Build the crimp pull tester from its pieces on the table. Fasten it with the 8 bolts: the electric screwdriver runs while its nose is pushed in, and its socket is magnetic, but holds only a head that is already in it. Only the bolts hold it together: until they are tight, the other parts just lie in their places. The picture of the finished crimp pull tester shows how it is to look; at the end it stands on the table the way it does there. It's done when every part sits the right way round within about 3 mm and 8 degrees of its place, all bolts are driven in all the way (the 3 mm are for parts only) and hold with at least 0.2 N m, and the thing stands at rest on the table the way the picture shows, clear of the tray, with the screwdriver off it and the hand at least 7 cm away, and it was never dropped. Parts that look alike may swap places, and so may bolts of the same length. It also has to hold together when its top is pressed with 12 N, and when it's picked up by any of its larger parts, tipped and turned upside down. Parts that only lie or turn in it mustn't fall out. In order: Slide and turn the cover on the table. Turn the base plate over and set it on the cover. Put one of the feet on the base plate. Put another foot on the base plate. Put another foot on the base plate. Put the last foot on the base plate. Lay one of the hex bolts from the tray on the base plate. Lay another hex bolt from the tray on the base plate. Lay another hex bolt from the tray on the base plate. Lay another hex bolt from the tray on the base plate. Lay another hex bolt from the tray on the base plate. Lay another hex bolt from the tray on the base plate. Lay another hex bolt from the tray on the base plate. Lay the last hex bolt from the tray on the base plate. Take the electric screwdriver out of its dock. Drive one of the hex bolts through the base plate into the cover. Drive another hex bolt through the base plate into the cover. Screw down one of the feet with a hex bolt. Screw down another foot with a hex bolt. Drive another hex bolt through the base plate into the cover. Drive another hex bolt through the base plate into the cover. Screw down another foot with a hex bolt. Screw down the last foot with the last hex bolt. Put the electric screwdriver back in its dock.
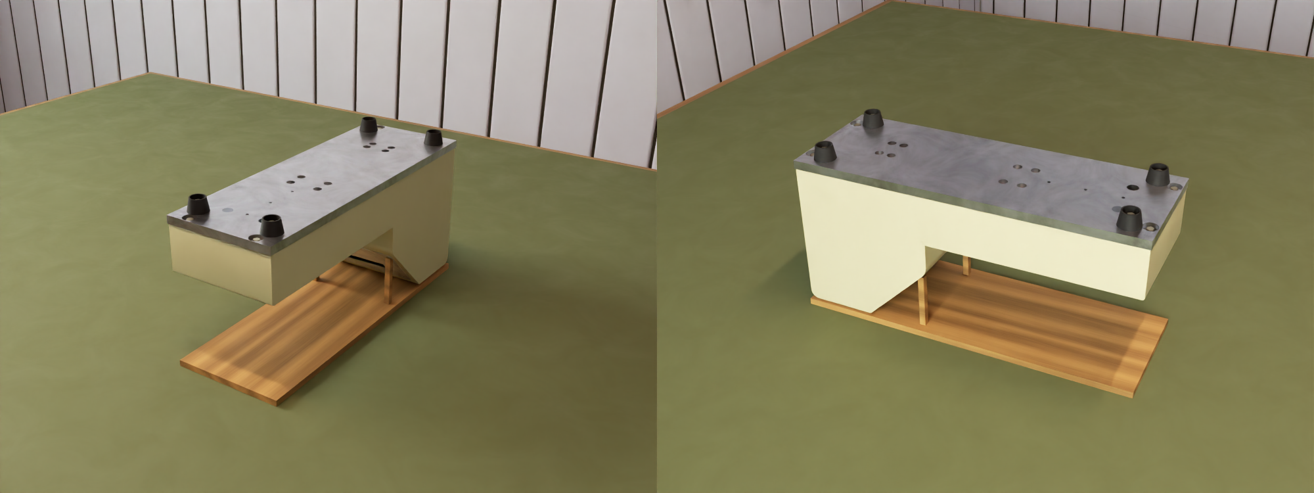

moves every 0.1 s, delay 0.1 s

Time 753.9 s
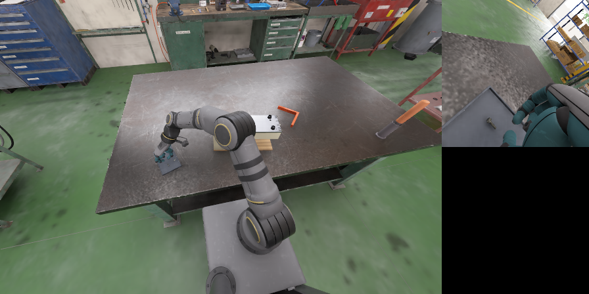C553 R435652344498600499419498442005t515527590i515552592m505536562e510571318

hold
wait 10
R501500500
R504502497500501500500
R507505494
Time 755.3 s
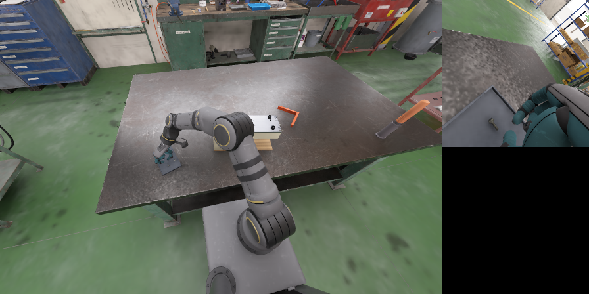C553 R434653344498600499419498441005t515527590i515552592m505536562e509571318

R507508493501502500500
R506509495
hold
R502503499
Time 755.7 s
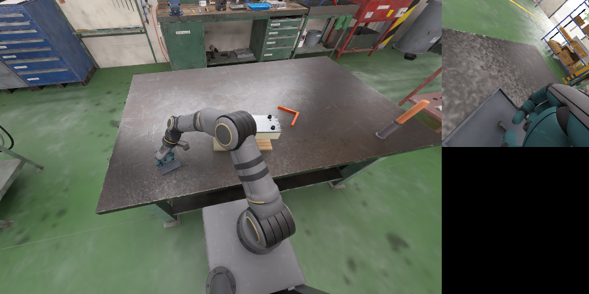C553 R436656342498600500418499442005t515527590i515552592m505536562e510570318

hold
hold
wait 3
R500501500
R500502500
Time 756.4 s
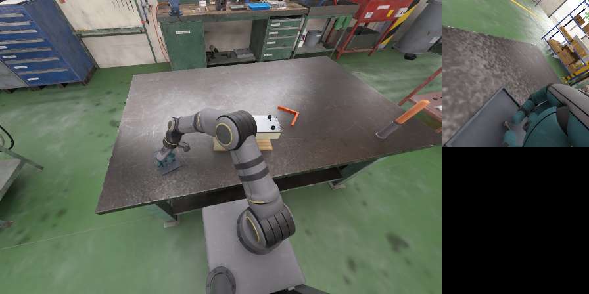C553 R436656342498600500418499442005t515527590i515552592m505536562e510570318

hold
R501502500
R501502500
R501503500
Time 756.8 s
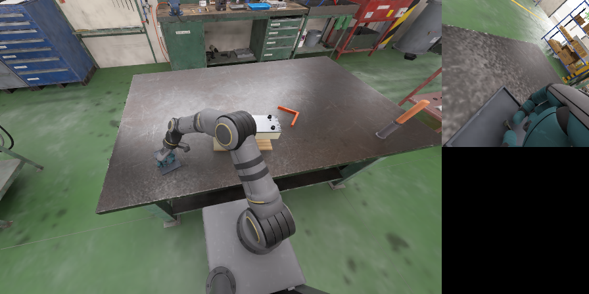C553 R436657342498600500418499442005t515527590i515552592m505536562e510570318

R501503500
R501503500
R501499500
hold
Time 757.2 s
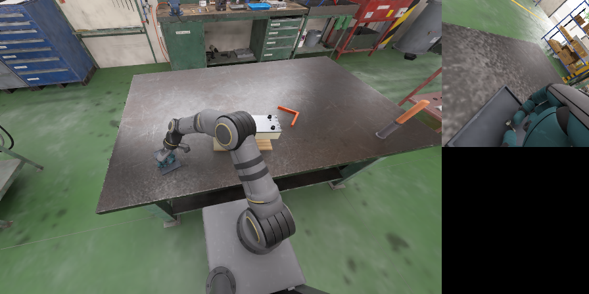C553 R436658342498600500418499442005t515527590i515552591m505536562e510571318

Ri499501501
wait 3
Rt500502500i500498500
Rt500501500
Rt500504499i501496499m500500498
Rt500506497i501494497m500500497
hold
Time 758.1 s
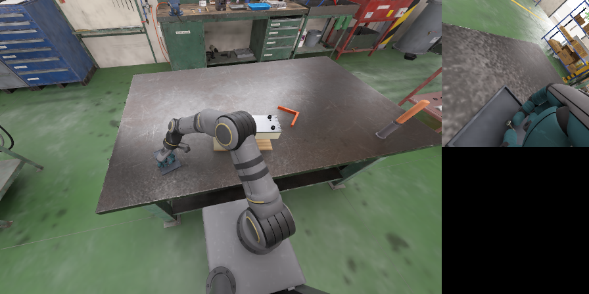C553 R436657342498600500418499442000t515530589i516549591m505536561e510571318

Rt500505498m500500497
Rt500503500i500498500m500500497
Ri500498500
Rt499497503i499503503m500500502
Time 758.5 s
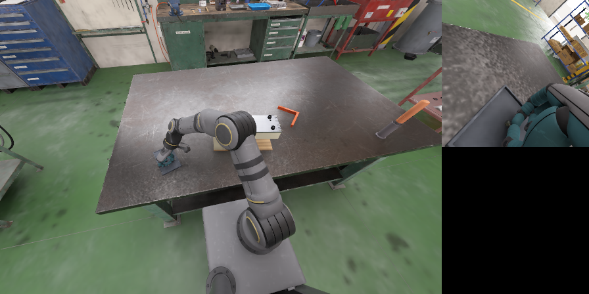C553 R436657342498600500418499442000t515534588i516545589m505536557e510571318

Rt499496502
Rt500496502
Rt500498501m500500502
Rm500500502
hold
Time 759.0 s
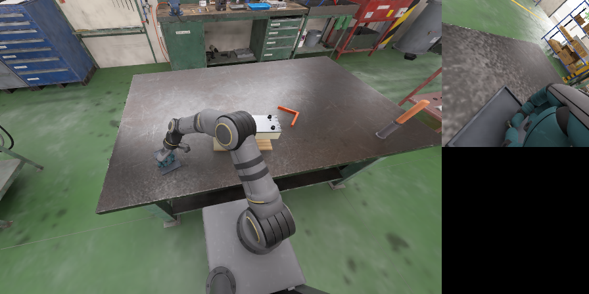C553 R436657342498600500418499442000t515530590i515548592m506536561e510571318

Rm500500502
hold
R500500500
hold
Ri500501500
R500501500
R500500500
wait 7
Ri499501501
Rt500502500i500499501
Rt500505500i500496501
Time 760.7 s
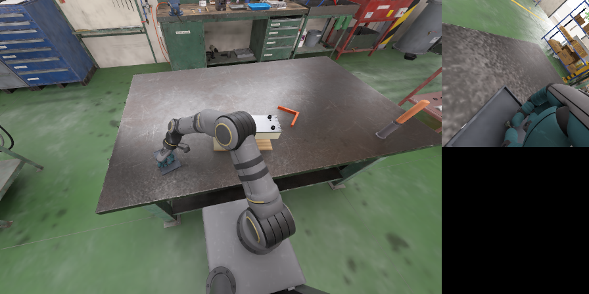C553 R436658341498600500418499442000t515530591i515548591m506536563e510571318

Ri500495500
R501501500t500504500i501495500
Rt500500499i500499499
Rt501502498i501497498m500500499
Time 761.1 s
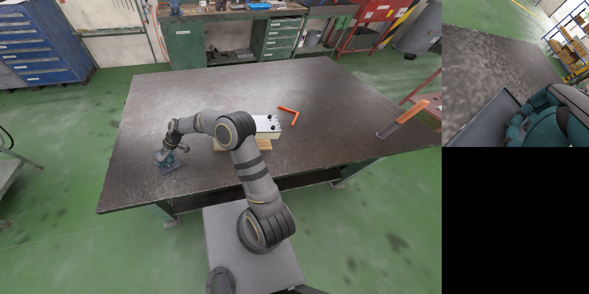C553 R436657341498600500418499442000t514534591i516545592m506536563e510571318

R501500500t501505496i501495497m500500497
hold
Rt501506497m500500497
Rm500500497
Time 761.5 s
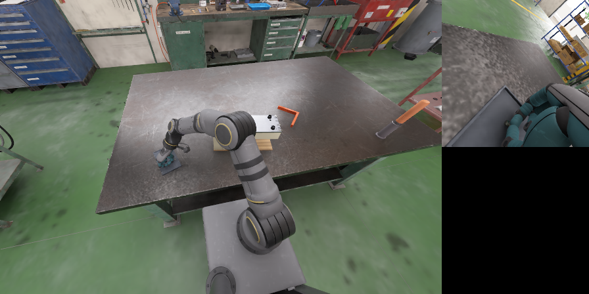C553 R436658341498600500418499442000t515534590i516545591m506536560e510571318

hold
Rm500500497
hold
R500496501i501495497m500500497e509504507
R500489501
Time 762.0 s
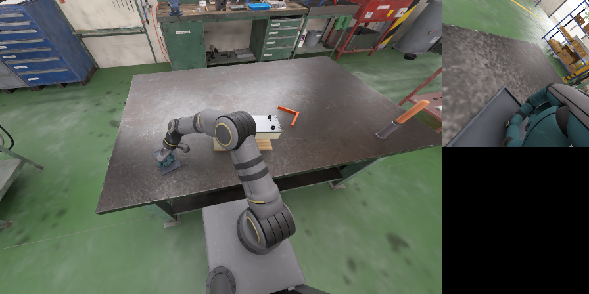C553 R436657341498600500418499442000t515534590i516545591m506536556e510571318

R500485502m500500498
Rm500501498
hold
R501498500
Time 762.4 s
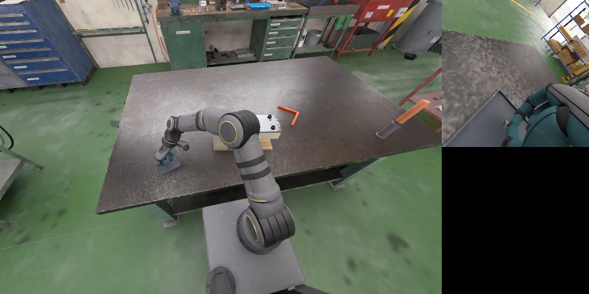C553 R436654342498600500418499442000t515534590i516545591m506537553e513570319

Rm500501499
R501499500
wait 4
R502497501499501500500
R506491502499505500500
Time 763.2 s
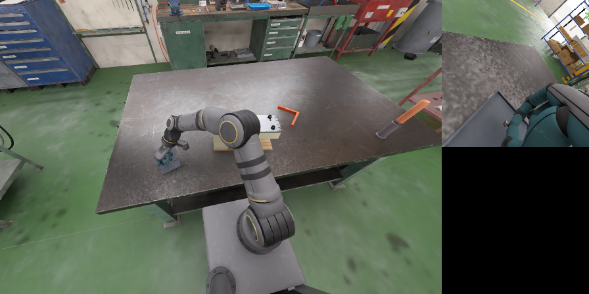C553 R436653342498600500418499442000t515534590i516545591m506538552e513570319

R511484505499511500500
R516481508499517501500
R520482510498521501500
R522484511498523501500
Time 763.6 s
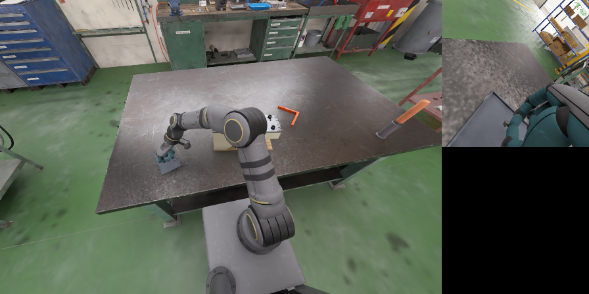C553 R440648344498600499410498456000t515534590i516545591m506538552e517565316

R523485512498523501500
R523485512498523501500
R523485512498524501500
R523485512498524501500
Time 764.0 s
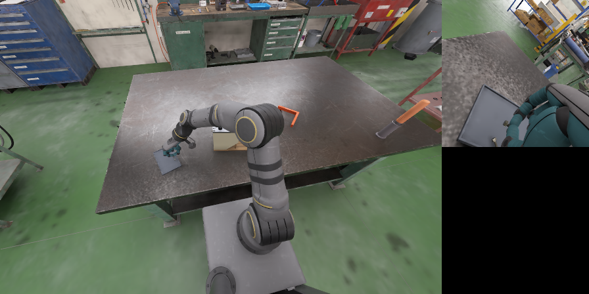C553 R446644347496600498403496478000t515534590i516545591m506538552e522560312

R523486512498524501500
R523486512498523501500
R522487513498523501500
R522486512498524501500
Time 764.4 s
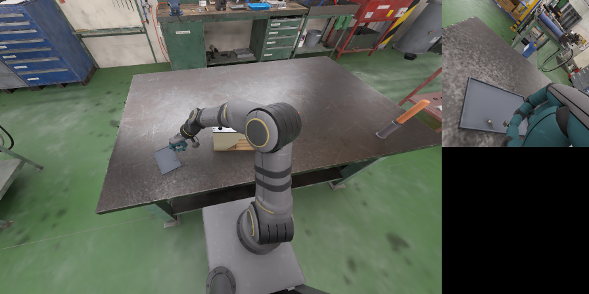C553 R454640351495600497400495505000t515534590i516545591m506538552e527554305

R522486512498524501500
R523485512498524501500
R523485512498524501500
R523485512498524501500
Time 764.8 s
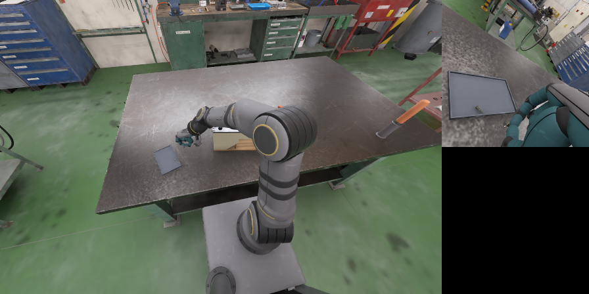C553 R461635355493600496405494532000t515534590i516545591m506538552e529550298

R523485511499523501500
R524485512499523501500
R524486511498523501500
R523486512498524501500
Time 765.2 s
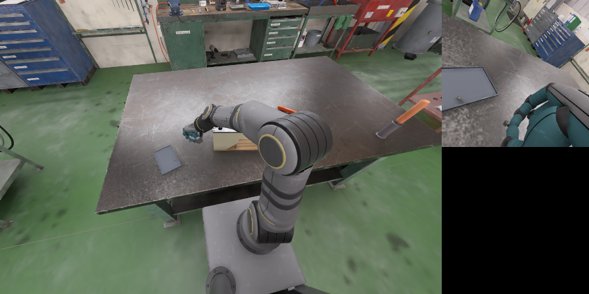C553 R468630358490599497417494556000t515534590i516545591m506538552e530548290

R523486512498524501500
R522486513498524500500
R523487513498524500500
R523487513498524501500
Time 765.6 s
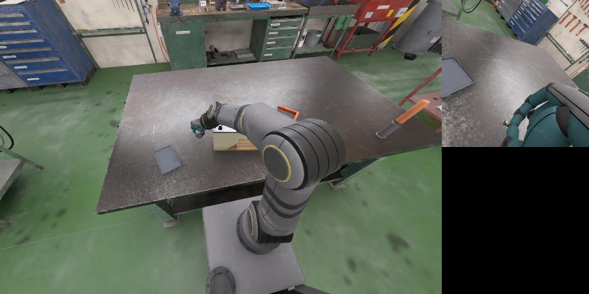C553 R476626363489599497438495578000t515534590i516544591m506538552e531546283

R523486513499524501500
R523485512498524501500
R522485512498524501500
R522485512498524501500
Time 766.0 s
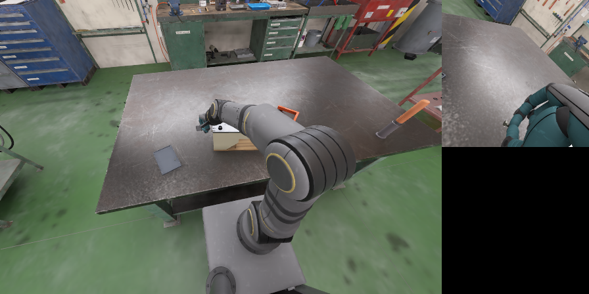C553 R483622366487599498458496591000t515535590i516544591m506538552e531545280

R522486513498524501500
R522488513498524501500
R520492512499522501500
R515502509499517500500
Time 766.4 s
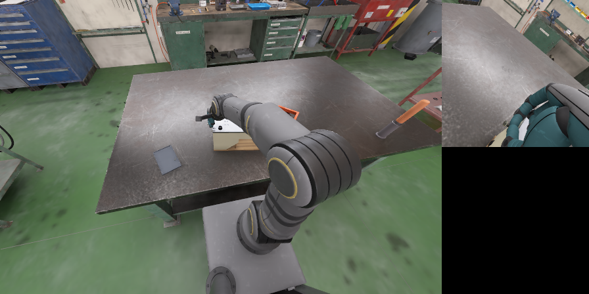C553 R490617370486599500487498599000t515535590i516544591m506538552e531545278

R509509506499511500500
R504510503
R502506502500502500500
hold
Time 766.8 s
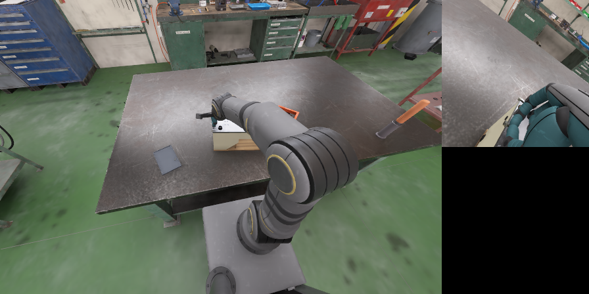C553 R492619372486599501496499600000t515535590i516544591m506538552e531545279

hold
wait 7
R501501500
R501502500
hold
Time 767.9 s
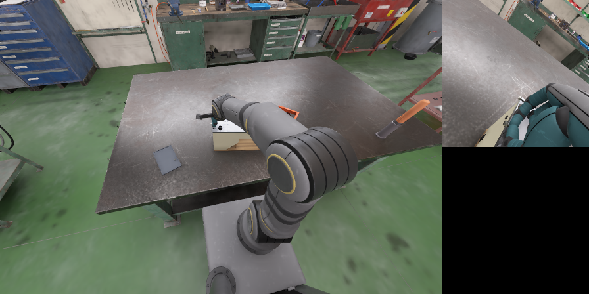C553 R492620372486599501496498600000t515535590i516544591m506538552e531545279

R501503501
hold
R500503501
R500502500
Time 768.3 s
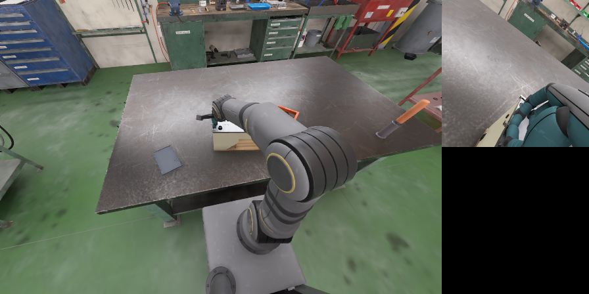C553 R493621372486599501496498600000t515535590i516544591m506538552e531545280

R500503500
R501503500
R501503500
R501503500t502505498
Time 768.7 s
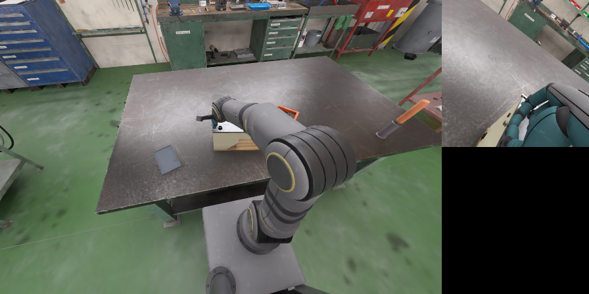C553 R492622372486599501496498600000t515535590i516544591m506538552e531545280

hold
R500500500
hold
R500500501
